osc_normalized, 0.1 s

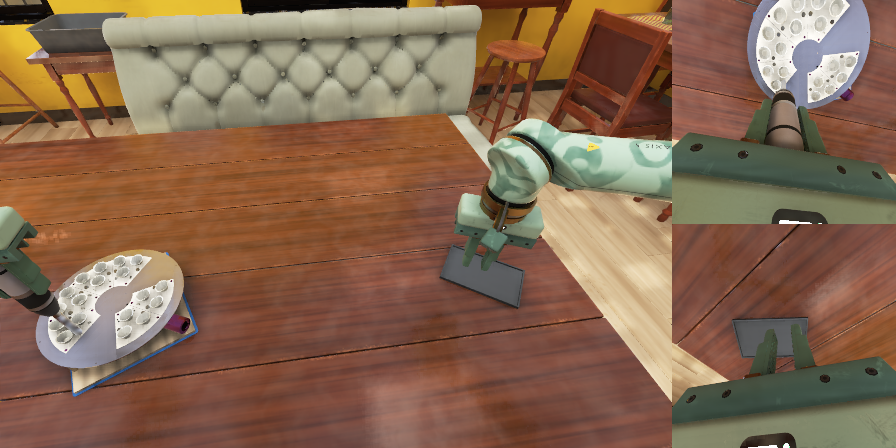R 485 -298 861, 0 0 -100, 42 91 0, 20. L 480 372 931, 1 0 -100, 0 -100 0, 32. Base. Head -8 46. Camera 175 -12 1304, 69 -10 -71, -14 -99 0

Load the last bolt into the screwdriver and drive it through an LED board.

[0.001, -0.001, 0.003, 0.000, 0.000, 0.000, 0.64, -0.001, 0.002, -0.002, 0.000, 0.000, 0.000, 0.59, 0.000, 0.000, 0.000, 0.000, 0.000]
